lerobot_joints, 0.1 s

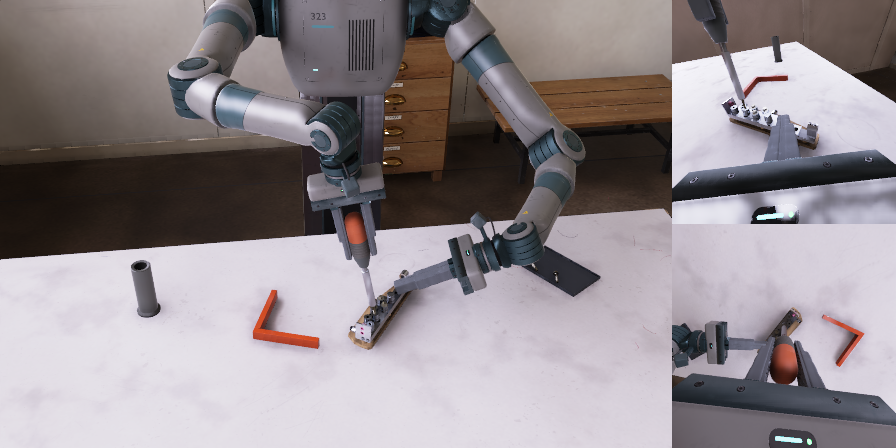R joints 90 10 -84 65 -85 87 53, 714 20 201, -4 18 -98, 3 -98 -19, 35. L joints 40 38 -49 81 -62 62 -79, 629 109 42, 2 -92 -39, -100 -2 0, 0. Torso joints 675. Base. Camera 1829 -33 1032, -82 1 -57, 1 100 -1
{"right_j1.pos": 89.7, "right_j2.pos": 10.1, "right_j3.pos": -84.3, "right_j4.pos": 64.6, "right_j5.pos": -84.9, "right_j6.pos": 87.4, "right_j7.pos": 52.9, "right_grip.pos": 27, "left_j1.pos": 40.5, "left_j2.pos": 38.2, "left_j3.pos": -49.1, "left_j4.pos": 80.6, "left_j5.pos": -62.4, "left_j6.pos": 61.8, "left_j7.pos": -79.1, "left_grip.pos": 0, "t1.pos": 674.5, "forward.pos": 0.0, "left.pos": 0.0, "turn_left.pos": 0.0}

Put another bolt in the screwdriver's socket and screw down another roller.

{"right_j1.pos": 91.7, "right_j2.pos": 4.1, "right_j3.pos": -87.1, "right_j4.pos": 59.6, "right_j5.pos": -86.4, "right_j6.pos": 90.8, "right_j7.pos": 54.0, "right_grip.pos": 20, "left_j1.pos": 40.5, "left_j2.pos": 38.2, "left_j3.pos": -49.5, "left_j4.pos": 80.4, "left_j5.pos": -62.9, "left_j6.pos": 61.7, "left_j7.pos": -78.9, "left_grip.pos": 0, "t1.pos": 674.3, "forward.pos": -0.1, "left.pos": 0.0, "turn_left.pos": 0.0}
